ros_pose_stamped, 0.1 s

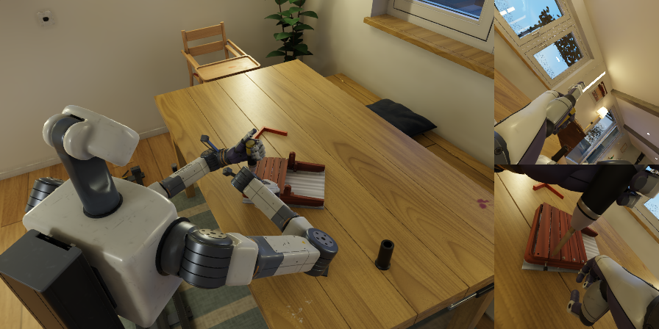R 572 -117 68, 0 0 -100, 97 -26 0, 6, tips 18 31 106, 18 63 108, 6 43 74, -10 40 66, -21 39 60. L 591 -90 275, -52 -82 24, -84 45 -31, 0, tips 68 -93 80, 22 -49 87, 5 -44 82, -11 -42 78, -29 -46 75. Base. Camera -293 -539 1037, 68 38 -63, 43 -90 -7
right_pose: {position: {x: 0.5716, y: -0.1166, z: 0.0679}, orientation: {x: -0.793, y: -0.610, z: 0.001, w: 0.002}}
right_gripper: {position: 0.0065}
right_thumb: {thumb_x: 0.0180, thumb_y: 0.0314, thumb_z: 0.1061}
right_index: {index_x: 0.0181, index_y: 0.0627, index_z: 0.1077}
right_middle: {middle_x: 0.0064, middle_y: 0.0431, middle_z: 0.0739}
right_ring: {ring_x: -0.0100, ring_y: 0.0402, ring_z: 0.0661}
right_little: {little_x: -0.0210, little_y: 0.0389, little_z: 0.0595}
left_pose: {position: {x: 0.5908, y: -0.0900, z: 0.2753}, orientation: {x: 0.206, y: -0.580, z: 0.485, w: 0.622}}
left_gripper: {position: 0.0000}
left_thumb: {thumb_x: 0.0683, thumb_y: -0.0935, thumb_z: 0.0798}
left_index: {index_x: 0.0218, index_y: -0.0493, index_z: 0.0865}
left_middle: {middle_x: 0.0049, middle_y: -0.0439, middle_z: 0.0819}
left_ring: {ring_x: -0.0111, ring_y: -0.0417, ring_z: 0.0784}
left_little: {little_x: -0.0288, little_y: -0.0457, little_z: 0.0747}
base: {forward: 0.0000, left: 0.0000, turn_left: 0.000}

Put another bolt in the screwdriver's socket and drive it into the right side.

right_pose: {position: {x: 0.5710, y: -0.1165, z: 0.0683}, orientation: {x: -0.793, y: -0.610, z: 0.001, w: 0.001}}
right_gripper: {position: 0.0067}
right_thumb: {thumb_x: 0.0180, thumb_y: 0.0313, thumb_z: 0.1062}
right_index: {index_x: 0.0181, index_y: 0.0624, index_z: 0.1076}
right_middle: {middle_x: 0.0064, middle_y: 0.0432, middle_z: 0.0740}
right_ring: {ring_x: -0.0100, ring_y: 0.0403, ring_z: 0.0654}
right_little: {little_x: -0.0212, little_y: 0.0393, little_z: 0.0591}
left_pose: {position: {x: 0.5908, y: -0.0900, z: 0.2747}, orientation: {x: 0.206, y: -0.582, z: 0.484, w: 0.620}}
left_thumb: {thumb_x: 0.0647, thumb_y: -0.0954, thumb_z: 0.0801}
left_index: {index_x: 0.0218, index_y: -0.0484, index_z: 0.0833}
left_middle: {middle_x: 0.0049, middle_y: -0.0436, middle_z: 0.0774}
left_ring: {ring_x: -0.0114, ring_y: -0.0422, ring_z: 0.0757}
left_little: {little_x: -0.0289, little_y: -0.0455, little_z: 0.0737}
base: {forward: 0.0001, left: 0.0002, turn_left: 0.000}
